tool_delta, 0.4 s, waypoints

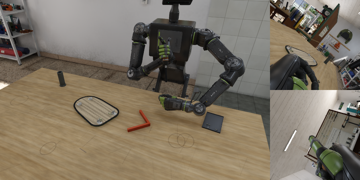R 189 334 948, 35 -49 -80, -93 -21 -29, 0, tips 66 95 80, 21 32 67, 5 29 60, -11 27 59, -29 44 73. L 156 613 905, -47 13 87, 88 16 45, 0, tips 18 -40 106, 19 -53 107, 6 -43 67, -10 -41 60, -22 -40 55. Base. Camera 728, 0 54 84, 100 0 0

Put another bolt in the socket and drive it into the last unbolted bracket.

R467512481501502503500t499500501i500501497m500503499r499503497l500500499 L499500501467502488500t500498499i500502499m500500500l500500500 B500500500
